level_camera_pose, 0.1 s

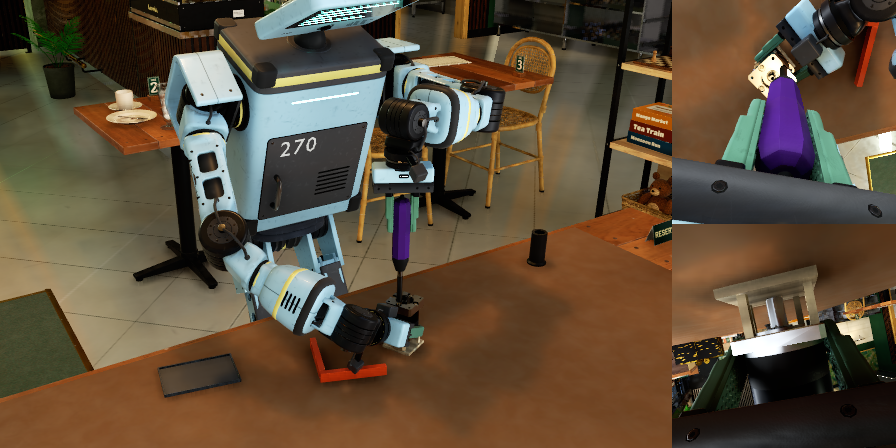R 135 824 1341, 51 44 74, -82 0 57, 60. L 121 584 1317, 0 100 -2, -100 0 -2, 32. Camera 870, 0 40 91, 100 1 0
R534706585551544574418500557060 L530646579500600498400500498032

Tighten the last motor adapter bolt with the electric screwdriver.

R534706585551544574418500557054 L530645578500600498400500498026
